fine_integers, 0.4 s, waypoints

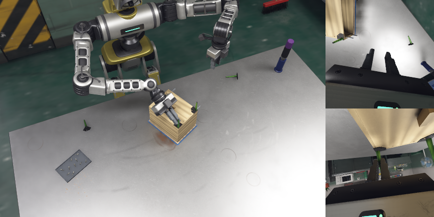R 559 46 942, 73 34 -59, -43 90 -1, 7. L 400 310 1057, 0 1 -100, -43 90 0, 30. Base. Camera 1249 -285 2148, -53 20 -82, 37 93 -1
55896,4601,94175,-4941,21576,2400,690,40029,31044,105707,-7000,30592,78,2997,0,0,0

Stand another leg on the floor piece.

55856,4652,93813,-4953,21658,2377,0,40025,31044,105709,-6990,30583,74,2996,6,-7,-2
